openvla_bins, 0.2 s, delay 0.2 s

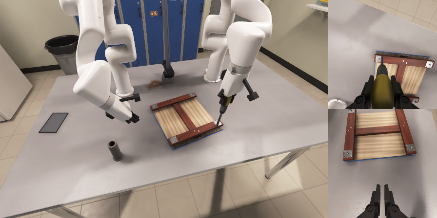R -144 42 712, 53 47 71, 30 68 -67, 8. L 278 -43 660, 0 71 70, -86 36 -36, 34. Camera 658, -2 -71 -71

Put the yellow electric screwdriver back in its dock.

139 125 124 150 139 141 144 128 125 125 128 128 128 0
